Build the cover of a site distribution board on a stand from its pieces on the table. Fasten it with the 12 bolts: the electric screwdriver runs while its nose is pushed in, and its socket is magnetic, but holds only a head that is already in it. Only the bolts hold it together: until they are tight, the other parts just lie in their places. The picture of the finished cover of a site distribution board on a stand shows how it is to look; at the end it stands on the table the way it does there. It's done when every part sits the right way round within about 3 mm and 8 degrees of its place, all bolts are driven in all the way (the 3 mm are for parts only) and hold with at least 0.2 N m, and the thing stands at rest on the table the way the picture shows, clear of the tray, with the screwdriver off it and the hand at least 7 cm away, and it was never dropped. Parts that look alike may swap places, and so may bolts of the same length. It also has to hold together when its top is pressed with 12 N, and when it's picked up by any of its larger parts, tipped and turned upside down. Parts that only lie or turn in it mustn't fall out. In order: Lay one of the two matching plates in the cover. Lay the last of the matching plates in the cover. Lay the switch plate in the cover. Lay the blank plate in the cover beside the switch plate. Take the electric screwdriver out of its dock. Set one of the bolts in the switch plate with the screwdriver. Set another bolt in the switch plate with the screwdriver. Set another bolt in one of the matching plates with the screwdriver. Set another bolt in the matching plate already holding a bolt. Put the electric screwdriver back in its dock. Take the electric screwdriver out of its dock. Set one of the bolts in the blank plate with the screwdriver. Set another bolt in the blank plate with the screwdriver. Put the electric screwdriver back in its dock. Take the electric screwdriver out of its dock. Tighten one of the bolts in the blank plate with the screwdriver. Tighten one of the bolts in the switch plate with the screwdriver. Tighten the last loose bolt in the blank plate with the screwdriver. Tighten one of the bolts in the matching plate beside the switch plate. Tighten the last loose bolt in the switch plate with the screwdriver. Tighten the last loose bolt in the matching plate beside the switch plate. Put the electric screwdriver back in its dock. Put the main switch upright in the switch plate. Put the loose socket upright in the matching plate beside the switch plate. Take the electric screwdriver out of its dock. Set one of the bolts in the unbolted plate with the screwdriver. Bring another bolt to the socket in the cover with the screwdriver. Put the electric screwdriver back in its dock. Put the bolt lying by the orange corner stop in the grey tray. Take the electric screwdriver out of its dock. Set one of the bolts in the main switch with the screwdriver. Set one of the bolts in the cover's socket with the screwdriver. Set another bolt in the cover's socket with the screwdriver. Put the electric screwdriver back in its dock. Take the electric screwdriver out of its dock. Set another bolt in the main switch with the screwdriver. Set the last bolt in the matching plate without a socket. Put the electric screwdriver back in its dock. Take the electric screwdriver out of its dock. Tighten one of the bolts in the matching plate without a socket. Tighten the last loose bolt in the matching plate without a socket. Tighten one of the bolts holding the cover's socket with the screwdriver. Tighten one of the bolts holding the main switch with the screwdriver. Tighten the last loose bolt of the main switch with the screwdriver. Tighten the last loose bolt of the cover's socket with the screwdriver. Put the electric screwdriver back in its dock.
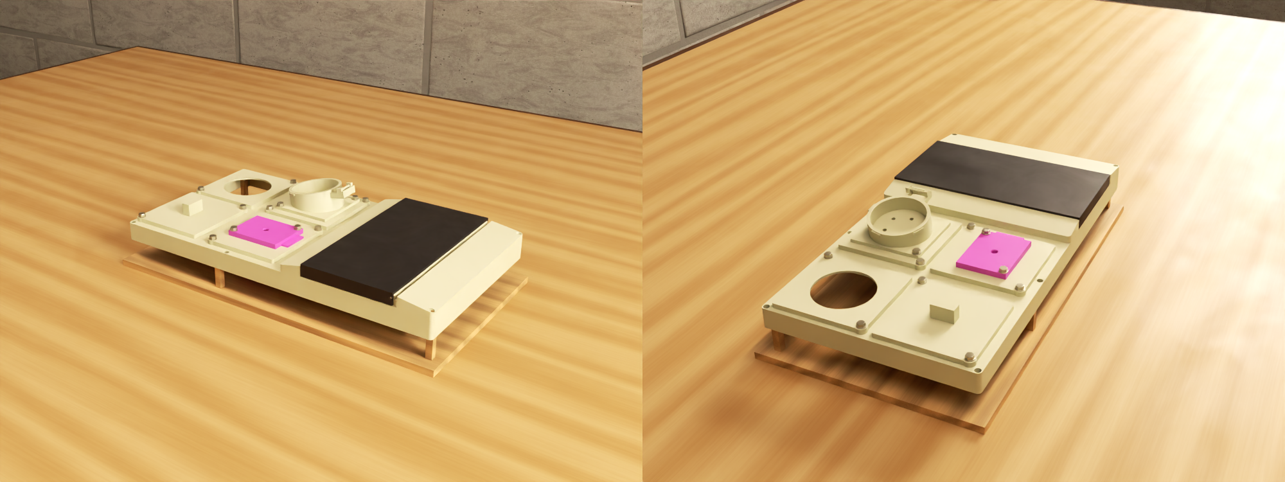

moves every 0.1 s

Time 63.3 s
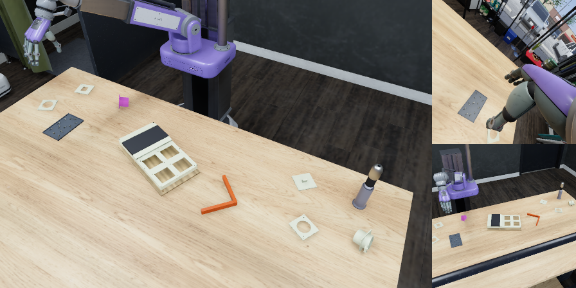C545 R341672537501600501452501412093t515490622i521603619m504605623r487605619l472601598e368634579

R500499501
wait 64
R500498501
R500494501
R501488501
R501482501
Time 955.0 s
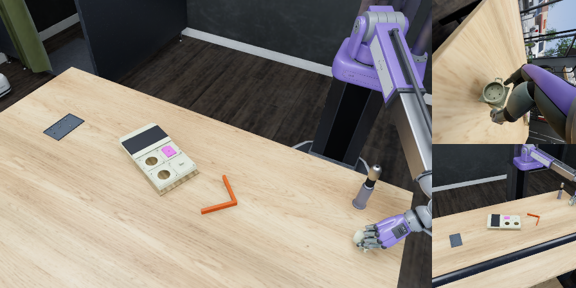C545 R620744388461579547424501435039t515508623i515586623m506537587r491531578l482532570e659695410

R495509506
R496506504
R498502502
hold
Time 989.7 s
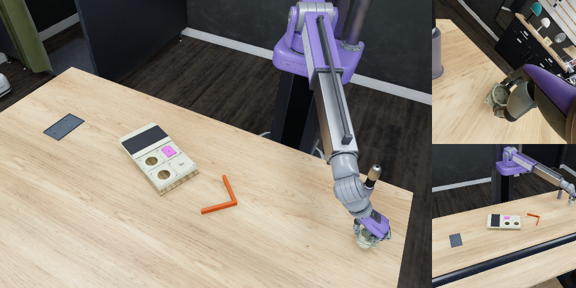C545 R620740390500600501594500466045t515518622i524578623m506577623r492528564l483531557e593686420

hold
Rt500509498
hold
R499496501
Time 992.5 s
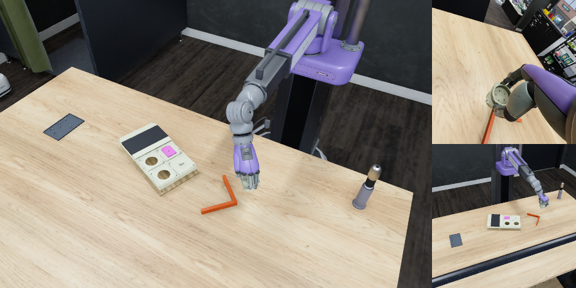C545 R526720430505599509514508401045t515518622i524578623m506577623r492528564l483531557e531666473

R453498523501517501500t499508499
R452498523502517501500
R451498521502517501500
R452498520502517501500
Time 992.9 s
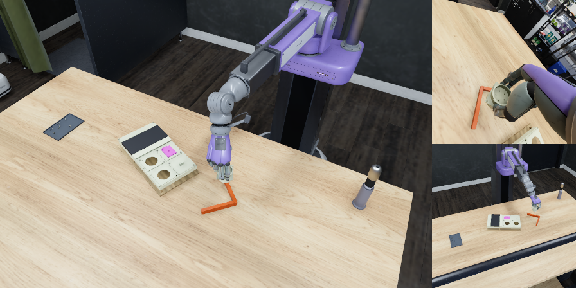C545 R505719439507599510489510401045t514518622i524578623m506577623r492528564l483531557e519665481

R452499521502517501500
R453499522502517501500
R452499522502517501500t500509498
R453499522502517501500
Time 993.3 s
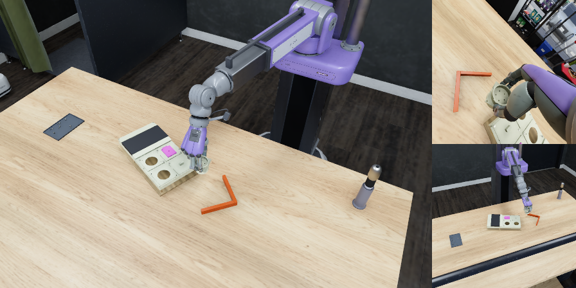C545 R485719448509599510464513408045t514518622i524578623m506577623r492528564l483531557e506665488

R454499521501516501500
R453499521501516502500
R452499520502517501500t501508499
R452500519502517501500
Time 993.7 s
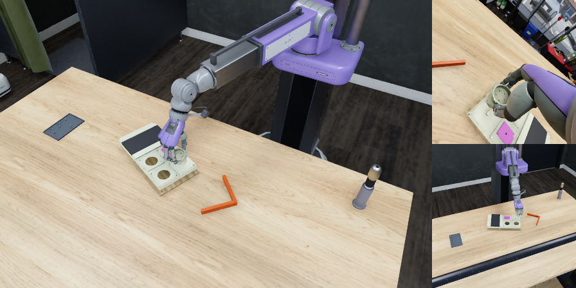C545 R465719457511599510442515420045t515518622i524578623m506577623r492528564l483531557e493665493

R453502520502516501500
R455506520502514501500
R458510518501512501500
R465514516501509501500
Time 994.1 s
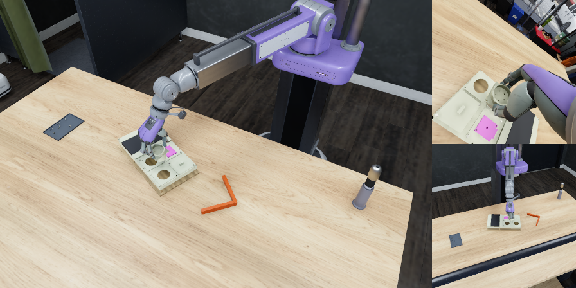C545 R446723465513599509428516433045t515518622i524578623m506577623r492528564l483531557e479667496

R474515512501505501500
R482513508501502501500
R490510505500501501500
R495507503
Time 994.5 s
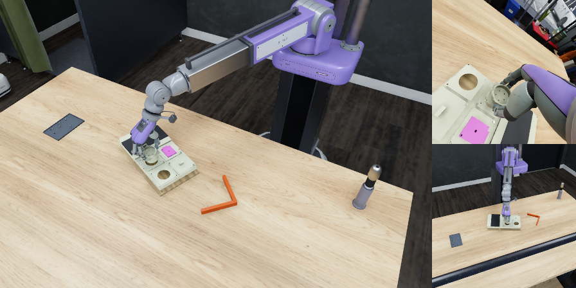C545 R439729468513599510425516436045t515518622i524578623m506577623r492528564l483531557e472672498

hold
hold
Rt499508499
hold
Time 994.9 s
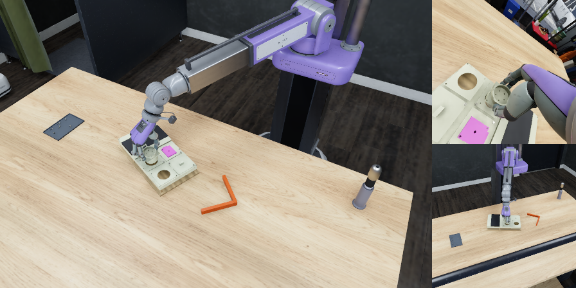C545 R439729468512599510425516435045t515518622i524578623m506577623r492528564l483531557e472673498

hold
hold
Rt500509498
hold
hold
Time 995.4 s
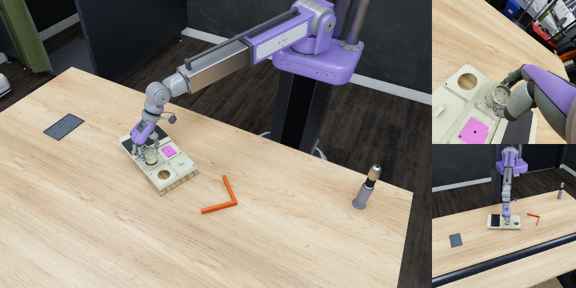C545 R439729468512599510425516435045t515518622i524578623m506577623r492528564l483531557e472673498

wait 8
Rt501508499
hold
hold
hold
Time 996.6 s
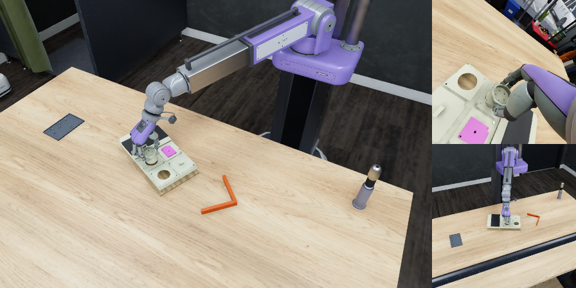C545 R439729468512599510425516435045t515518622i524578623m506577623r492528564l483531557e472673498

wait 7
Rt499508499
hold
Rt499508498
hold
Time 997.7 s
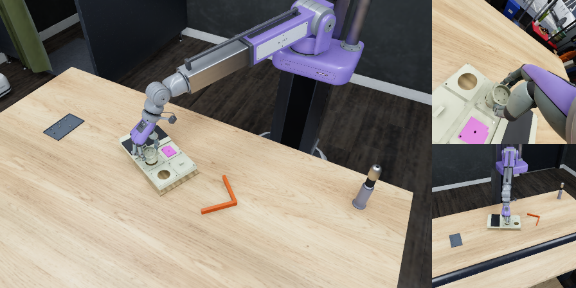C545 R439729468512599510425516435045t515518622i524578623m506577623r492528564l483531557e472673498

hold
hold
Rt500508499
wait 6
Rm499493499
hold
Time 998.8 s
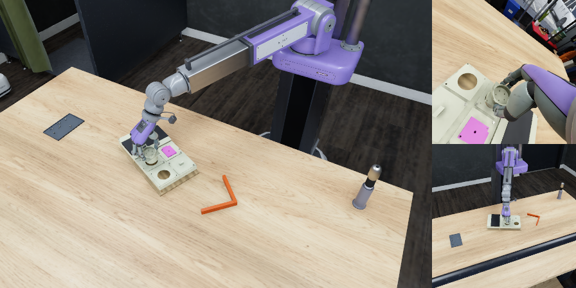C545 R439729468512599510425516435045t515518622i524578623m506577623r492528564l483531557e472673498

Rt501509499
hold
hold
Rt500508498
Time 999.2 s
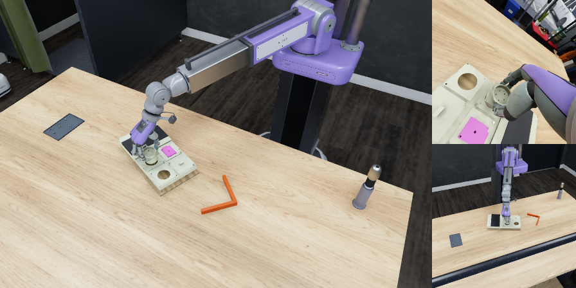C545 R439729468512599510425516435044t515519622i524578623m505577623r492528564l483531557e472673498

hold
hold
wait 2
Rm501493498
Rt499508498
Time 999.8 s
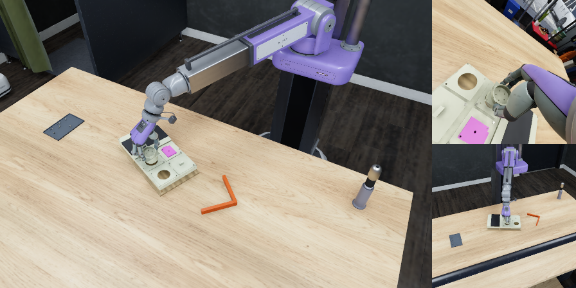C545 R439729468512599510425516435044t515518622i524578623m506577623r492528564l483531557e472673498

hold
R500499501501500499500t499508499
R499501501502501499500
R498503500502502499500
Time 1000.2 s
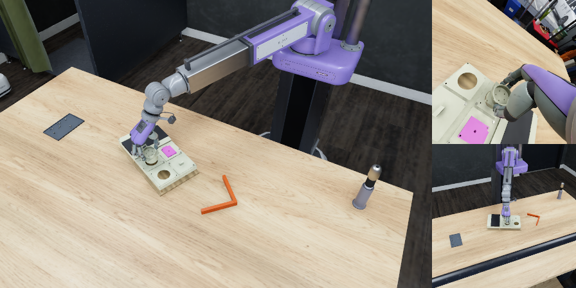C545 R439730468513598511425517436045t515518622i524578623m506577623r492528564l483531557e471673498

R499503500
hold
R501500501
R501501501
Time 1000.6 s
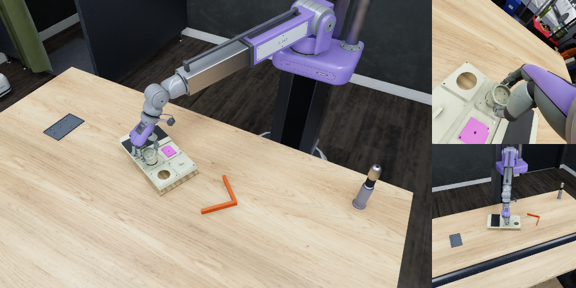C545 R438731468514598512424518437045t515518622i524578623m506577623r492528564l483531557e471674497

hold
R501500501
Rt500509499
R501500501
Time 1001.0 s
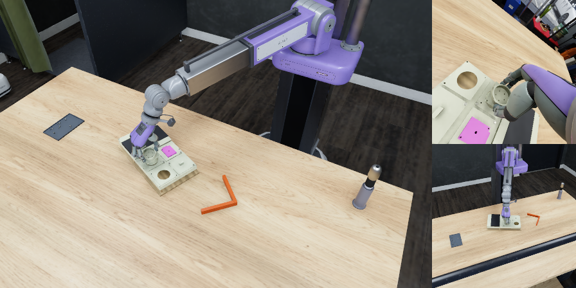C545 R439732468514598512424518437045t515518622i524578623m506577623r492528564l483531557e471674497

hold
R501500500
R500500500t501508498
R500501501
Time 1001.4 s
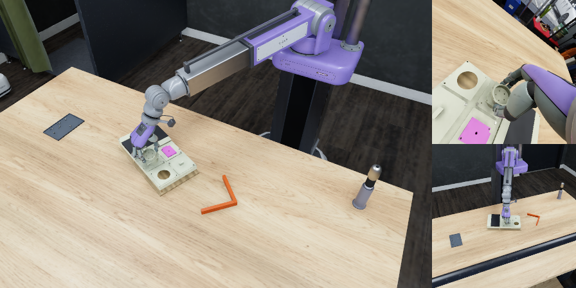C545 R439732468514598512424518437045t515518622i524578623m506577623r492528564l483531557e471675497

hold
R501500501
R501500501
R501500501t500508499
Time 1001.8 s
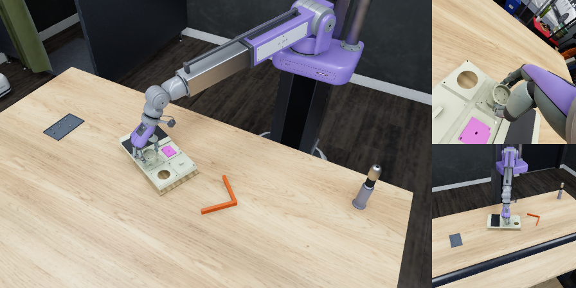C545 R439733468514598512424518437045t515518622i524578623m506577623r492528564l483531557e471675497

hold
hold
R501498500
hold
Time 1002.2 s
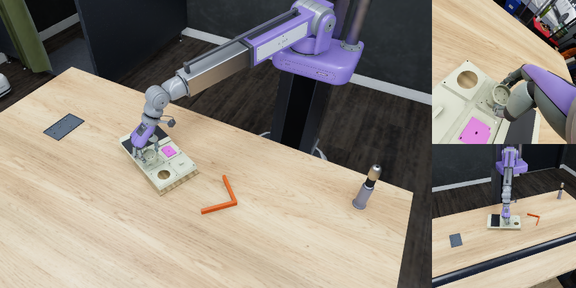C545 R439733468514598512424518437045t515518622i524578623m506577623r492528564l483531557e471675497

hold
R500499501
hold
hold
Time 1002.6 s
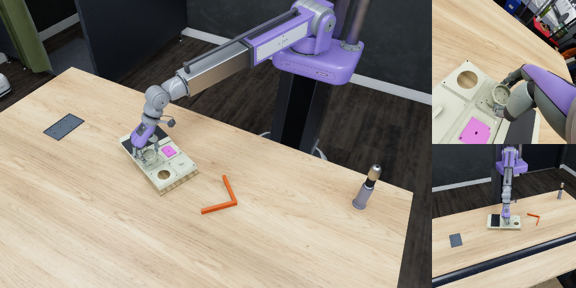C545 R439733468514598512424518437045t515518622i524578623m506577623r492528564l483531557e471675497

hold
R500499500
hold
R499498500
R499498499
R499499499
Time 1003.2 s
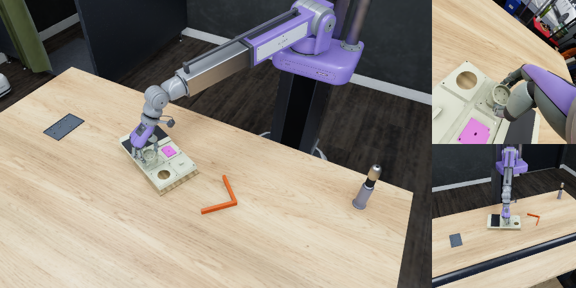C545 R438733468514598512424518437045t515518622i524578623m506577623r492528564l483531557e470675497

R501500500499500501500
R502500502497500503500
R502500503497500504500
R502499503497500504500
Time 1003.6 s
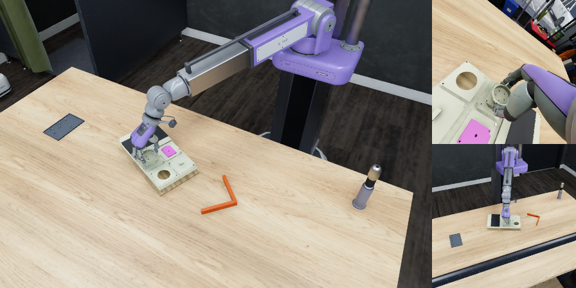C545 R438733468511599509424514437045t515518622i524578623m506577623r492528564l483531557e472676498

R502499502497500504500
R503500502497500504500t499509499
R502501502497500503500
R502501502497500503500t499509498
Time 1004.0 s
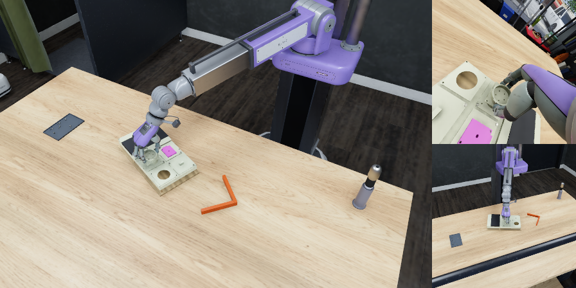C545 R439734468505600505423507436045t515518622i524578623m506577623r492528564l483531557e476678501

R502502503497500504500t500509498
R503503502497500504500
R503503502
R502502501499500501500
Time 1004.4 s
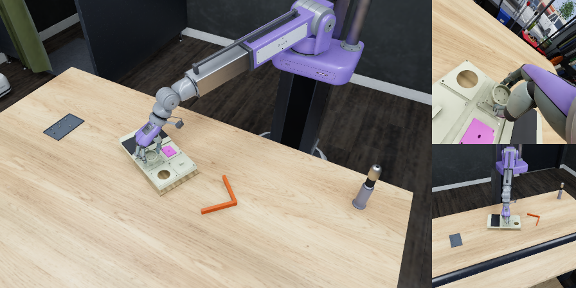C545 R440735469501600501423502436045t515518622i524578623m506577623r492528564l483531557e479681503

hold
hold
hold
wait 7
Rt501508499
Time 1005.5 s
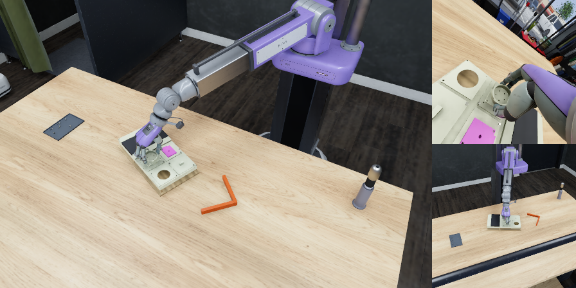C545 R440736469501600501423501436045t515518622i524578623m506577623r492528564l483531557e479681503

Rm499493499
hold
hold
Rt500508498
hold
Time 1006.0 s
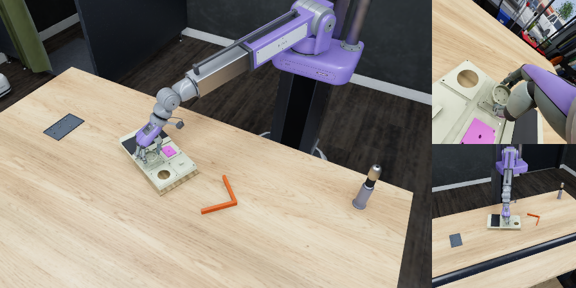C545 R440736469501600501423501436045t515518622i524578623m505577623r492528564l483531557e479681503

hold
hold
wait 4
Rt499508499
R501500501
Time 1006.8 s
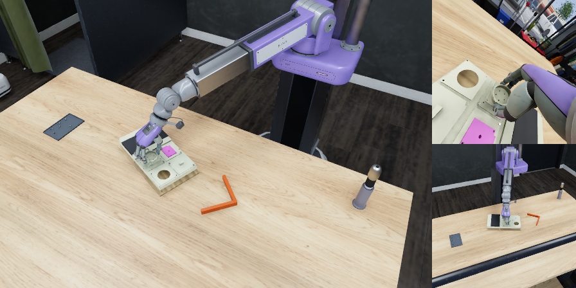C545 R440736469500600501423501436045t515518622i524578623m505577623r492528564l483531557e479681503

R501502502
R501502502
R501502501m501493498
R501502501
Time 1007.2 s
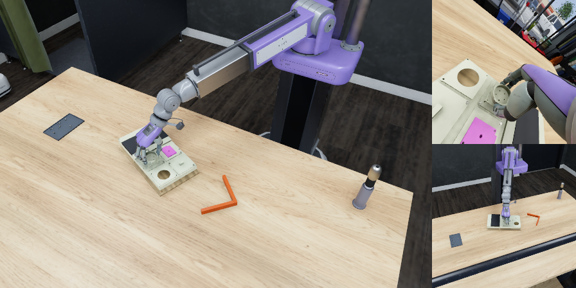C545 R440737469500600501423501436044t515519622i524578623m506578623r492528564l483531557e479682504

R501502501
R501502501
R501502500
hold
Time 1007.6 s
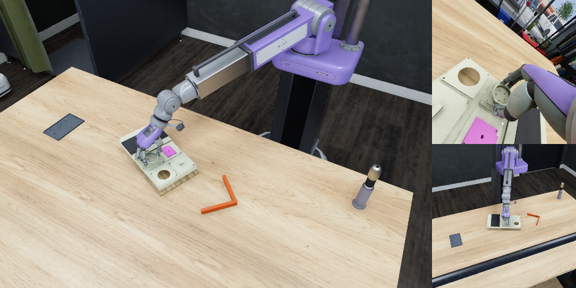C545 R440738469501600501423501436045t514519622i524579623m506578623r492528564l483531557e479683504

R501500501
R501500501t501507499
R501501501
hold
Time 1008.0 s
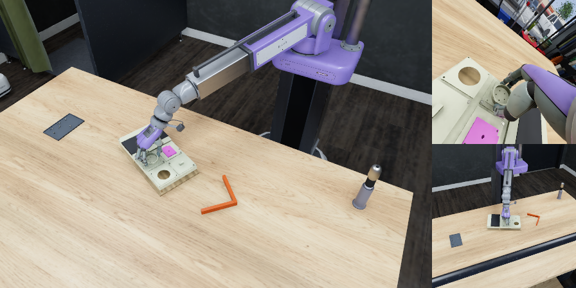C545 R440739469500600501423501436045t515519622i524579623m506578623r492528564l483531557e479684504

R501500501
R501501501
hold
hold
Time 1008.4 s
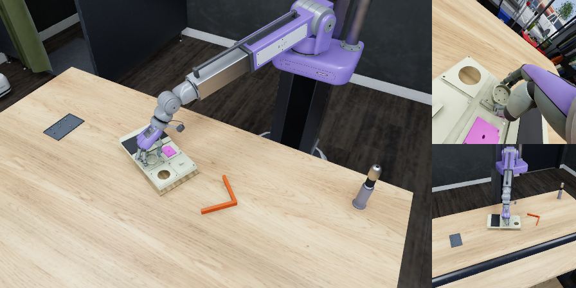C545 R440739469500600501423501436045t515519622i524579623m506578623r492528564l483531557e479684504

Rm500492499
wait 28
Rt501507498
hold
hold
Rt501507499
hold
Rt501506499m500493498
Rt500503500i500499500m500497500r500500499
Rt500499500i500501500m500501500r500500501
Rr499500500
Rt500499500i500501500m500501500r500500499
R500500500t500498500i500502500m500502500r500500501l500500501
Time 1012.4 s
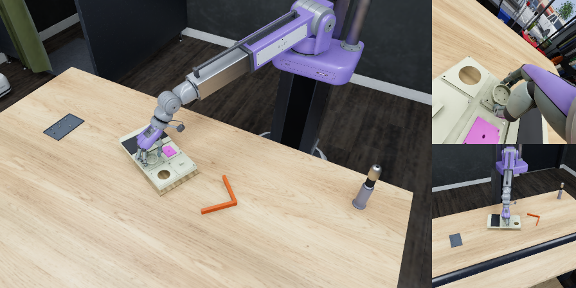C545 R440739469500600501423501436048t515517622i524580623m506580623r492528564l483531557e479684504

Rt500494500i500506500m500505500r500501506l500500506
Rt500493500i500507500r499501509l500500509
Rr499502508l500500509
Ri500501500r499502506l499501507
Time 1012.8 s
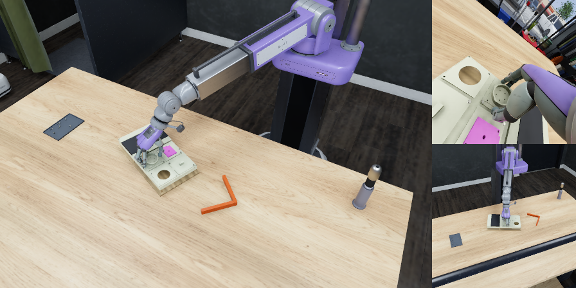C545 R440740469501600501423501436060t515511622i524587623m506585623r492529573l483531565e479685503

Ri500498500r500501503l499501505
Rr500501503
hold
Rl501501501
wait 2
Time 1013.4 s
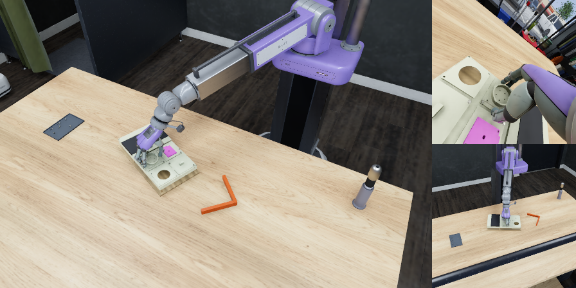C545 R440740469501600501423501436060t515510622i524585623m506585623r492531578l482533570e479684503

hold
R501495501
R501490500
R501482500
R500475501
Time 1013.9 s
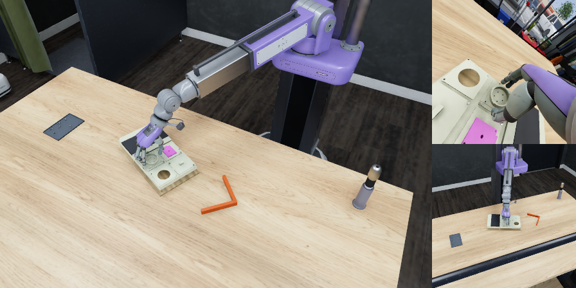C545 R440736469500600501423501436060t515510622i524585623m506585623r492531578l482533570e479681503

R500476501
R500483501
R501490501
hold
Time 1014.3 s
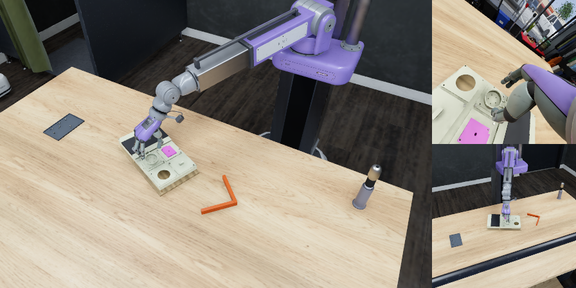C545 R440728469500600501423501436060t515510622i524585623m506585623r492531578l482533570e479675504

hold
hold
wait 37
Rt509504501i500501499
Rt536523498i499499497m500502498r499503505l499501503
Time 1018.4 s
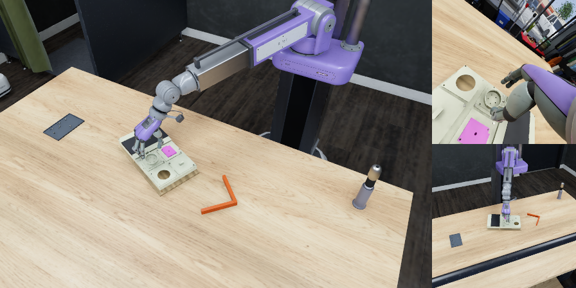C545 R440728469501600501423501436058t521512623i524585623m506585623r492531578l482533570e480675504

Rt552547484i499499493m499505496r497516520l496505509
Rt542566466i500504489m499502495r495538529l491521521
Rt513564459i500505490m499504495r496544523l487536522
Rt497542471m499505497r498531511l489532515
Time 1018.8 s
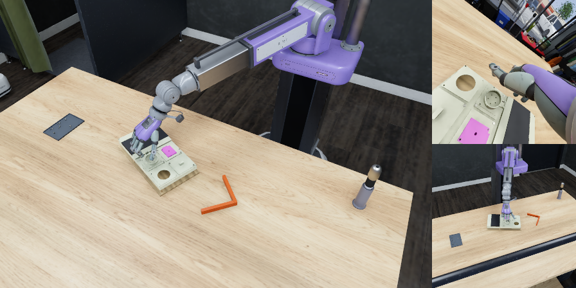C545 R440728469501600501423501436000t571584587i523588611m505589617r486572608l471560594e479675504

Rt497516487r500516504l493520505
Rt495505498m500502499r500511502l497510501
Rt496502500r500508501l499506500
R500496500
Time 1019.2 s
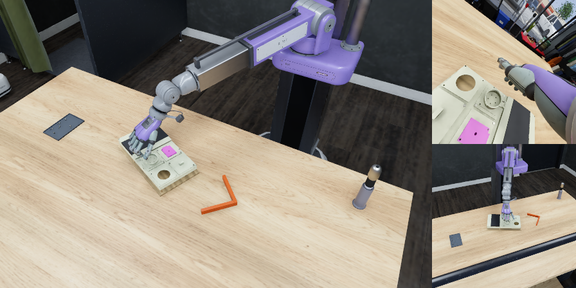C545 R440728469501600501423501436000t565595580i523589610m505593616r486586611l467576596e479675504

R501492500
R503484500
R504476499
R505466499
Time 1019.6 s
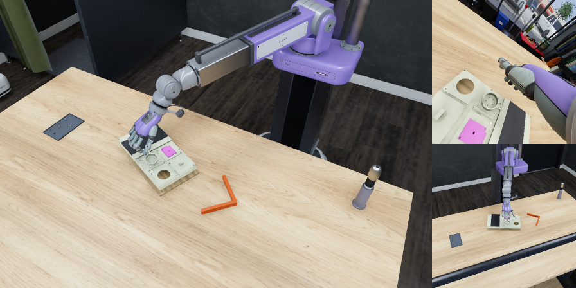C545 R441720468500600501423501436000t565595580i523589610m505593616r486587611l468577596e480670503

R507457500
R508451500
R508448500
R507448499
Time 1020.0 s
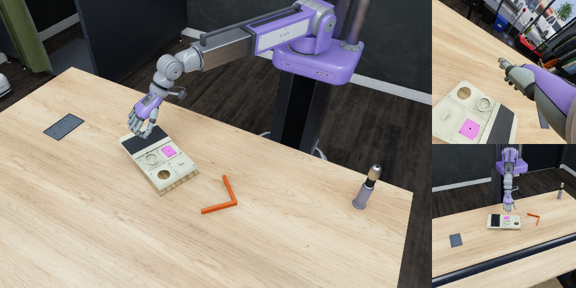C545 R444700468500600501423501436000t564595580i523589610m505593616r486587611l468577596e483653503

R508448499
R511454496501499500500
R515461492502498500500
R521471486503496501500
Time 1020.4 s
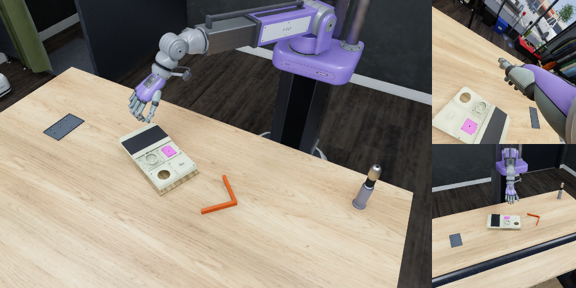C545 R449682465500600503424502435000t564595580i523589610m505593616r486587611l468577596e487636501

R528480481504495502500
R534489475505493503500
R539495472506492504500
R542499470507491505500
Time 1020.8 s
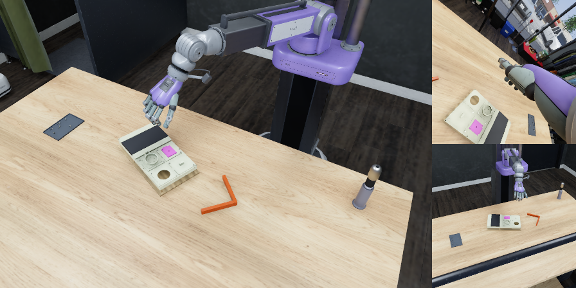C545 R464678454494599511431503427000t564595580i523589610m505593616r486587611l468577596e499631492

R544500470507491505500
R545499472507491505500
R546498475506491505500
R547498477506490505500
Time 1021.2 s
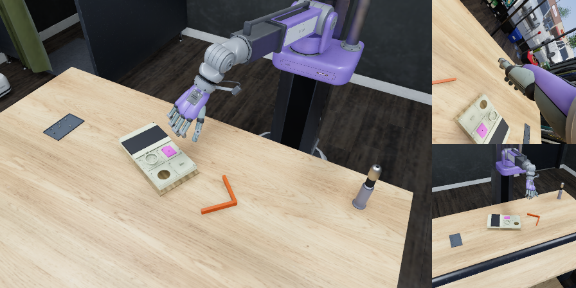C545 R483677443484597519442506419000t564595580i523589610m505593616r486587611l468577596e517631480

R547500478506490505500
R547501480505491505500
R547500482505491506500
R547499483505491506500
